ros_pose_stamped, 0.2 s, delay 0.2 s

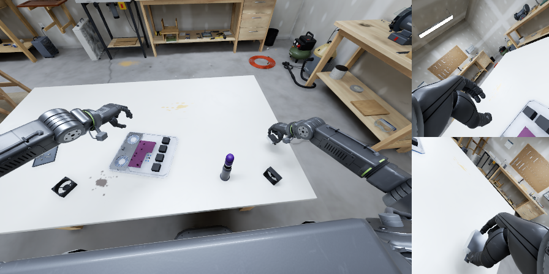R 508 -377 864, -1 0 -100, 96 27 -1, 22, tips 13 16 104, 13 63 105, 5 38 53, -9 36 47, -18 35 43. L 541 259 1026, 31 -15 -94, -85 40 -34, 28, tips 13 -19 105, 20 -60 105, 5 -60 105, -8 -34 55, -17 -33 50. Base. Head -6 54. Camera 126 -8 1450, 58 -6 -81, -10 -99 0
right_pose: {position: {x: 0.5083, y: -0.3772, z: 0.8640}, orientation: {x: -0.605, y: -0.796, z: 0.002, w: 0.003}}
right_gripper: {position: 0.0222}
right_thumb: {thumb_x: 0.0130, thumb_y: 0.0156, thumb_z: 0.1040}
right_index: {index_x: 0.0128, index_y: 0.0633, index_z: 0.1053}
right_middle: {middle_x: 0.0052, middle_y: 0.0376, middle_z: 0.0528}
right_ring: {ring_x: -0.0089, ring_y: 0.0360, ring_z: 0.0470}
right_little: {little_x: -0.0179, little_y: 0.0347, little_z: 0.0428}
left_pose: {position: {x: 0.5407, y: 0.2591, z: 1.0255}, orientation: {x: -0.527, y: 0.832, z: -0.147, w: 0.092}}
left_gripper: {position: 0.0285}
left_thumb: {thumb_x: 0.0126, thumb_y: -0.0187, thumb_z: 0.1047}
left_index: {index_x: 0.0202, index_y: -0.0595, index_z: 0.1053}
left_middle: {middle_x: 0.0051, middle_y: -0.0600, middle_z: 0.1052}
left_ring: {ring_x: -0.0083, ring_y: -0.0339, ring_z: 0.0552}
left_little: {little_x: -0.0174, little_y: -0.0329, little_z: 0.0499}
base: {forward: 0.0000, left: 0.0000, turn_left: 0.000}
head: {pan: -0.104, tilt: 0.942}

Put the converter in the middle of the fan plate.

right_pose: {position: {x: 0.5153, y: -0.3815, z: 0.8741}, orientation: {x: -0.735, y: -0.679, z: 0.000, w: 0.000}}
right_gripper: {position: 0.0070}
right_thumb: {thumb_x: 0.0138, thumb_y: 0.0261, thumb_z: 0.1021}
right_index: {index_x: 0.0139, index_y: 0.0525, index_z: 0.1034}
right_middle: {middle_x: 0.0052, middle_y: 0.0376, middle_z: 0.0527}
right_ring: {ring_x: -0.0090, ring_y: 0.0362, ring_z: 0.0467}
right_little: {little_x: -0.0174, little_y: 0.0343, little_z: 0.0431}
left_pose: {position: {x: 0.5406, y: 0.2591, z: 1.0256}, orientation: {x: -0.527, y: 0.832, z: -0.147, w: 0.092}}
left_thumb: {thumb_x: 0.0127, thumb_y: -0.0191, thumb_z: 0.1042}
left_index: {index_x: 0.0202, index_y: -0.0596, index_z: 0.1053}
left_middle: {middle_x: 0.0050, middle_y: -0.0604, middle_z: 0.1055}
left_ring: {ring_x: -0.0084, ring_y: -0.0343, ring_z: 0.0551}
left_little: {little_x: -0.0171, little_y: -0.0330, little_z: 0.0499}
base: {forward: 0.0000, left: -0.0001, turn_left: 0.000}
head: {pan: -0.104, tilt: 0.943}
